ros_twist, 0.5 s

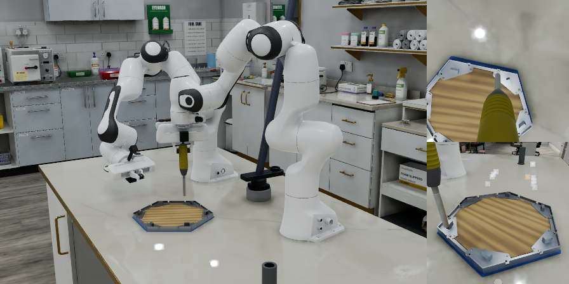R 429 -212 105, -20 94 -26, 98 21 0, 2. L 295 -78 226, 0 -2 -100, -96 30 0, 34. Camera 1062 1658 707, -45 -86 -23, -89 46 -2

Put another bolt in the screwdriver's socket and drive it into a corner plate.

right_twist: {linear: {x: 0.000, y: 0.000, z: 0.000}, angular: {x: 0.00, y: 0.00, z: 0.00}}
right_gripper: {position: 0.000}
left_twist: {linear: {x: 0.000, y: 0.001, z: 0.000}, angular: {x: -0.02, y: 0.00, z: 0.04}}
left_gripper: {position: 0.027}
